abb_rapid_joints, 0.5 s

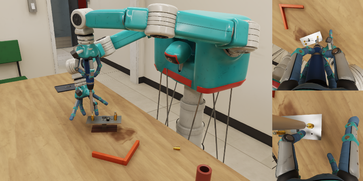R joints 64 28 -60 70 84 -78 119, 511 -73 812, -11 33 -94, 31 -89 -35, 85, tips 0 -49 123, 92 0 112, 0 49 123, -96 0 109. L joints 105 16 -85 54 -72 88 59, 519 -18 1004, -2 0 -100, 100 0 -2, 22, tips 0 15 120, 18 0 121, 0 -20 122, -17 0 122. Torso joints 422. Base. Camera 771 864 1315, -43 -82 -38, -89 46 1
T_ROB_R: MoveAbsJ [64.2,27.7,-59.7,70.0,84.2,-77.8,118.8], vmax, fine, tool0;
T_ROB_R: g_MoveTo 85.2;
T_ROB_R: Set_thumb [0.0,-49.2,123.4];
T_ROB_R: Set_index [92.2,0.0,112.1];
T_ROB_R: Set_middle [0.0,49.4,123.2];
T_ROB_R: Set_ring [-96.1,0.0,108.6];
T_ROB_L: MoveAbsJ [105.4,15.7,-84.7,54.4,-71.6,87.6,58.5], vmax, fine, tool0;
T_ROB_L: g_MoveTo 22.0;
T_ROB_L: Set_thumb [0.0,15.1,119.7];
T_ROB_L: Set_index [18.3,0.0,121.3];
T_ROB_L: Set_middle [0.0,-20.3,121.8];
T_ROB_L: Set_ring [-17.3,0.0,122.0];
Set_torso [422.3];
Set_base [0.0,0.0,0.0];

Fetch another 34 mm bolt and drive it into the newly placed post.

T_ROB_R: g_MoveTo 85.5;
T_ROB_R: Set_thumb [0.0,-49.4,123.6];
T_ROB_R: Set_index [96.1,0.0,108.1];
T_ROB_R: Set_middle [0.0,49.2,123.5];
T_ROB_R: Set_ring [-96.1,0.0,108.7];
T_ROB_L: MoveAbsJ [104.7,15.6,-85.1,54.8,-72.0,86.8,58.6], vmax, fine, tool0;
T_ROB_L: g_MoveTo 7.3;
T_ROB_L: Set_thumb [1.0,-8.9,101.7];
T_ROB_L: Set_index [-19.7,2.0,89.2];
T_ROB_L: Set_middle [2.0,18.7,90.3];
T_ROB_L: Set_ring [20.7,2.0,91.0];
